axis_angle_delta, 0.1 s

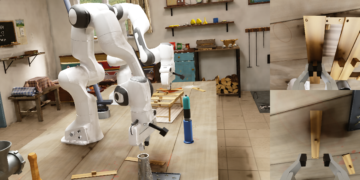R 417 -615 75, 0 0 -100, -21 -98 0, 36. L 417 168 142, 0 1 -100, -14 -99 -1, 7. Camera 720 -1784 579, -26 94 -22, 97 24 -9

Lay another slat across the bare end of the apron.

right position: 0.0 0.0 0.0
left position: -0.1 0.0 -0.2; rotation: 0.00 0.00 -1.00 0.5; gripper: 0.0
